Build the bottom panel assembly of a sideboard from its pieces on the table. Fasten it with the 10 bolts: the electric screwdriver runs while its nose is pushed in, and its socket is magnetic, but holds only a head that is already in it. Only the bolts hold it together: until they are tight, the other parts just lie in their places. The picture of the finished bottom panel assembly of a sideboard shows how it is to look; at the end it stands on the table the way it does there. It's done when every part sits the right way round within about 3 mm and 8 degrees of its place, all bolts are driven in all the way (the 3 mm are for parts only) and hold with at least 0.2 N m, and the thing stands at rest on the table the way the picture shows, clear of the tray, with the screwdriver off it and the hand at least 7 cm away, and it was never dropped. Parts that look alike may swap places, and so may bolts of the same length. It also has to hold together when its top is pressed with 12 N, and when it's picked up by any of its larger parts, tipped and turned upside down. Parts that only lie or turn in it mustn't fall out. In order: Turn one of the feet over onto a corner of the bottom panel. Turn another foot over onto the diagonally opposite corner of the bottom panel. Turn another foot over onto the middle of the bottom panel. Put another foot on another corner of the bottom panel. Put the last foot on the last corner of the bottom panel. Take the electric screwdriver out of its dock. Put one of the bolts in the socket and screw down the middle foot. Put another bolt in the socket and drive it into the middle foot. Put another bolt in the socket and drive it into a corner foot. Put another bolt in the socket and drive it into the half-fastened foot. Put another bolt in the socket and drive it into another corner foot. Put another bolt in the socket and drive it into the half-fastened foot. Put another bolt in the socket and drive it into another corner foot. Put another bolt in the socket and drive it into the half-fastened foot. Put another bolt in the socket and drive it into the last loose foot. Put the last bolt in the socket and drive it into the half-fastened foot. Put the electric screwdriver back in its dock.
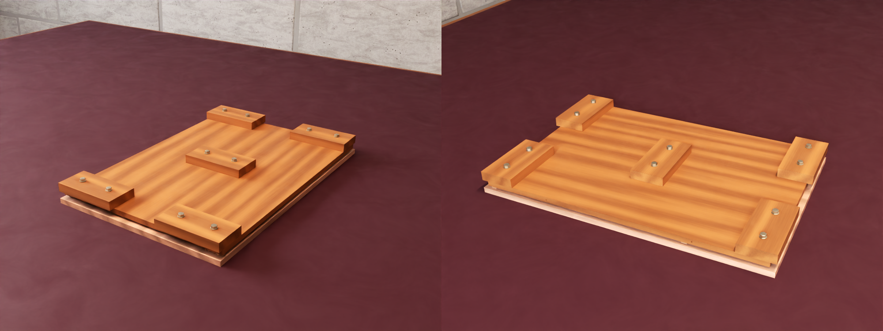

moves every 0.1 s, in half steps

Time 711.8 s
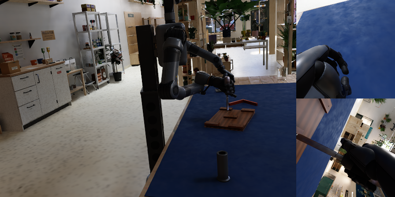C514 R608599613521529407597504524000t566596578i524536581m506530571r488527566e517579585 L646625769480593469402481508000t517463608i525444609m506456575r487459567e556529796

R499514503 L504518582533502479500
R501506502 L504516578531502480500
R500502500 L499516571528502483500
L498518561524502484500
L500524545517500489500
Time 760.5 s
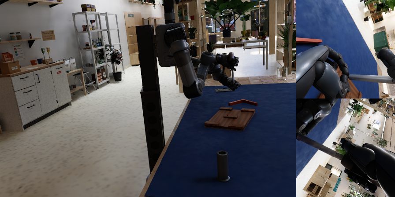C514 R640570672580524444557502582000t566596578i524535580m506529570r488526565e552585605 L631603679477499403417447520000t517459607i524449608m506456568r487458561e554560783

R497500497502512499500
R497498497503508501500
R499498498501500502500
R502498499501490502500
R505498502501482502500
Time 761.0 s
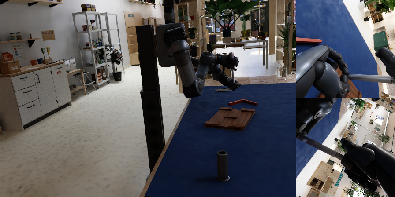C514 R639570671578524442559501581000t566596578i524535580m506529570r488526565e551585606 L630603679477498403417447520000t517459607i524449608m506456568r487458561e554560783

R506498504498478501500e510492464
R505498507498480501500
R503498507499484503500
R500500506501494502500 L498500501
R497500503500502500500
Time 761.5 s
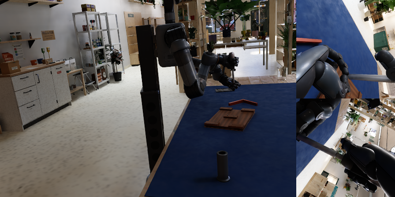C514 R641570673585524454547503588000t566596578i524534580m506529570r488526565e553584600 L631603679478499403417447520000t517459607i524449608m506456568r487458561e554560783

R496500500502508499500
R495500498502510499500
R497500497503510501500
R497500497501508502500 Li500503498
R497498497501506502500
